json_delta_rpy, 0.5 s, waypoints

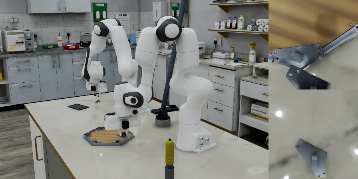R 160 -755 58, 0 0 -100, -45 89 0, 30. L 365 171 70, 0 0 -100, -99 12 0, 7. Camera 1062 1658 707, -45 -86 -23, -89 46 -2

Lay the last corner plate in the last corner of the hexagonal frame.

{"right": {"position": {"x": -0.2, "y": 0.0, "z": 0.0}}, "left": {"position": {"x": -62.0, "y": -76.4, "z": -2.3}, "rotation": {"roll": -0.3, "pitch": 0.1, "yaw": -38.2}, "grip": 0.01}}
